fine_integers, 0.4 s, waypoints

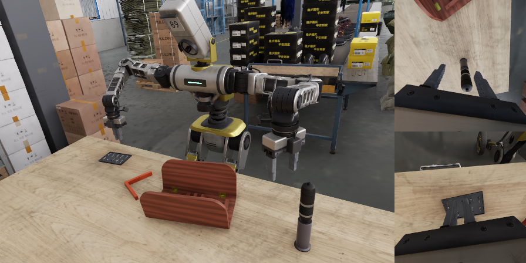R 266 -422 855, 0 0 -100, -17 99 0, 14. L 454 498 1020, 0 0 -100, -88 47 0, 68. Base. Camera 1087 664 1462, -74 -52 -43, -53 84 -10
26571,-42242,85474,2637,-31300,-25,1374,45369,49787,101961,-16216,26898,-11,6843,0,0,0

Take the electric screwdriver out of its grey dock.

26591,-42231,85475,2632,-31288,-6,1374,44532,57095,103450,-18014,25719,87,6819,-3,3,3
